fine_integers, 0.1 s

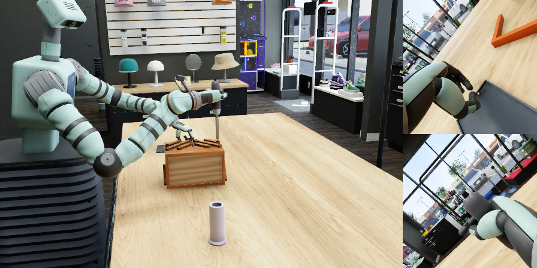R 650 -155 318, 54 84 5, 84 -54 -2, 0, tips 11 48 97, 18 24 96, 5 36 64. L 561 175 21, 11 -10 -99, -91 40 -14, 0, tips 15 -30 91, 16 -49 92, 5 -37 62. Base. Camera 354 -1507 543, 16 95 -27, 99 -17 -3
64964,-15507,31787,-15670,-8435,-16362,0,1128,4760,9703,1773,2409,9558,491,3552,6370,56069,17539,2141,-16902,25981,-2276,0,1491,-3037,9067,1553,-4865,9182,507,-3655,6209,0,0,0

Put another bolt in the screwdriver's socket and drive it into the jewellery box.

64889,-15551,31828,-15686,-8451,-16349,0,1734,5851,9110,1967,1687,9025,508,3519,6072,56068,17537,2136,-16904,25981,-2273,0,1412,-3053,9041,1549,-4878,9180,504,-3655,6218,5,-10,-2
